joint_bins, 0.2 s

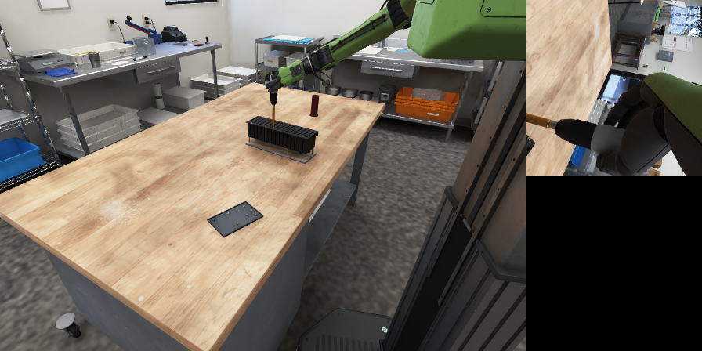R joints -27 68 69 27 -6, 434 -608 286, 71 -49 -51, 56 83 -2, 27, tips 16 23 124, 24 66 126, 7 65 125, -10 43 55. Torso joints 904. Base. Camera 274 518 606, 15 -83 -54, -98 -17 0

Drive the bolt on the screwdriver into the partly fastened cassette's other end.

128 128 128 128 128 33 128 128 128 128 128 128 128 128 128 128 128 128 128 128 128 128
